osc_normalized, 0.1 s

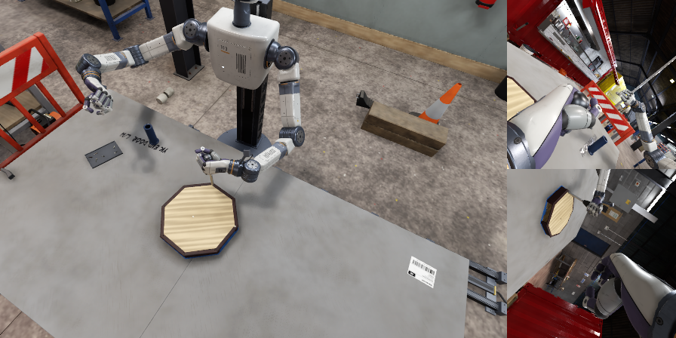R 653 -333 329, 97 17 -19, -18 98 0, 6, tips 17 32 106, 18 62 108, 6 43 74, -10 40 66, -21 39 60. L 581 51 232, -38 -92 5, -92 37 -15, 0, tips 36 -65 101, 20 -35 72, 5 -33 72, -9 -28 67, -21 -28 67. Base. Camera 1071 446 1048, -51 -17 -84, -38 92 5

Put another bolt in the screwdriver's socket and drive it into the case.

[0.000, 0.000, 0.000, 0.000, 0.000, 0.000, 0.88, 0.000, 0.000, 0.000, 0.000, 0.000, 0.000, 0.000, 0.000, 0.000, 0.000, 0.000, 0.000, 0.000, 0.000, 0.000, 0.001, -0.002, -0.008, 0.000, 0.000, 0.000, 1.00, 0.000, 0.000, 0.000, 0.000, 0.000, 0.000, 0.000, 0.000, 0.000, 0.000, 0.000, 0.000, 0.000, 0.000, 0.000, 0.000, 0.000, 0.000]
